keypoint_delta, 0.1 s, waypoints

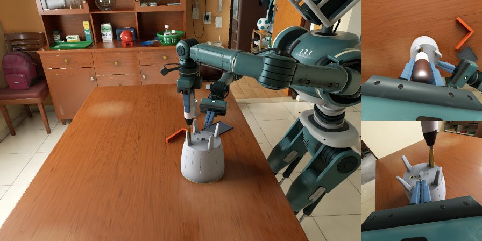R 95 542 950, -33 42 -85, -93 0 36, 2. L 20 423 875, 1 100 0, 35 0 94, 36. Base. Camera 716, -1 48 88, 100 3 0

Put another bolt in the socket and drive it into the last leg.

R496515487496501502504501499 L500500500487501467512500534 B500500500
